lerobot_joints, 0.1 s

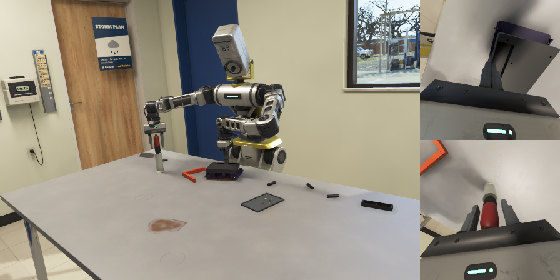R joints 74 57 -72 104 82 -97 -15, 439 -274 148, 0 0 -100, 87 -50 0, 48. L joints 69 29 -95 130 66 -90 -143, 262 62 58, 1 0 -100, 91 42 0, 0. Torso joints 378. Base. Camera 1415 1137 549, -68 -70 -23, -70 71 -9
{"right_j1.pos": 73.6, "right_j2.pos": 57.0, "right_j3.pos": -71.8, "right_j4.pos": 103.5, "right_j5.pos": 82.4, "right_j6.pos": -96.6, "right_j7.pos": -15.4, "right_grip.pos": 43, "left_j1.pos": 69.0, "left_j2.pos": 28.7, "left_j3.pos": -95.2, "left_j4.pos": 129.8, "left_j5.pos": 65.8, "left_j6.pos": -90.3, "left_j7.pos": -143.4, "left_grip.pos": 0, "t1.pos": 378.2, "forward.pos": 0.0, "left.pos": 0.0, "turn_left.pos": 0.0}

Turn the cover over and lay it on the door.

{"right_j1.pos": 73.6, "right_j2.pos": 57.0, "right_j3.pos": -71.8, "right_j4.pos": 103.5, "right_j5.pos": 82.4, "right_j6.pos": -96.6, "right_j7.pos": -15.4, "right_grip.pos": 43, "left_j1.pos": 68.8, "left_j2.pos": 28.7, "left_j3.pos": -95.4, "left_j4.pos": 129.6, "left_j5.pos": 65.4, "left_j6.pos": -90.1, "left_j7.pos": -143.5, "left_grip.pos": 0, "t1.pos": 378.3, "forward.pos": -0.1, "left.pos": 0.0, "turn_left.pos": 0.0}
